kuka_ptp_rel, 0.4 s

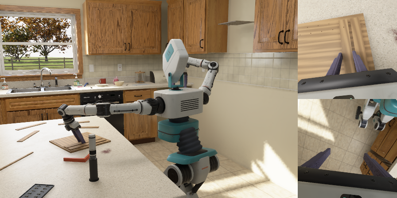R joints -13 135 36 91 -44 103 -154, 382 -334 312, 0 0 -100, 1 100 0, 128. L joints 113 83 -121 59 -59 93 -109, 380 580 26, 5 -43 -90, -99 -12 0, 40. Torso joints 206. Base. Camera -1280 1255 594, 79 -59 -16, -60 -80 -1

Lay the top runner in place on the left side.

R: PTP_REL {A1 0.04, A2 -0.11, A3 -0.05, A4 0.05, A5 -0.05, A6 -0.01, A7 -0.03}
L: PTP_REL {A1 -1.65, A2 -3.36, A3 0.63, A4 -10.58, A5 1.19, A6 3.94, A7 -6.48}
